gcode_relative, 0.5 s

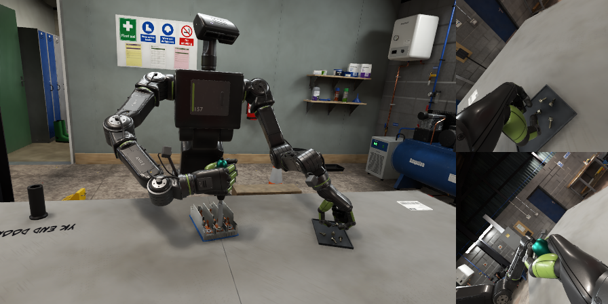R 491 19 199, -67 74 10, 74 65 16, 0, tips 35 63 103, 20 38 68, 5 37 68, -10 32 64, -22 31 62. L 579 328 21, 0 -1 -100, -53 -85 1, 8, tips 18 -30 107, 18 -63 108, 7 -44 74, -10 -40 66, -21 -39 59. Base. Camera 1237 -176 441, -94 22 -25, 21 98 6

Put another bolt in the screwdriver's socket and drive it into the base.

T2 G91 G1 X0.4 Y0.9 Z-18.4 A0.1 B-0.4 C-0.3 S8.0
